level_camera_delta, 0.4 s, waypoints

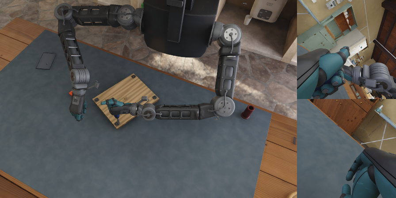R -341 1045 575, 0 100 0, -28 0 -96, 3, tips 17 34 106, 18 60 108, 7 44 74, -10 40 66. L -208 931 618, -69 -8 72, 71 8 70, 0, tips 55 -100 78, 22 -33 63, 5 -30 62, -11 -29 61. Base. Camera 1172, 0 84 54, 100 0 0

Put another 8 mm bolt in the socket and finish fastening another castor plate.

R500500500500500500501t500500500i500500500m500500499r500500500 L500506500500500499500t500500500i500498499m501495496r500498496
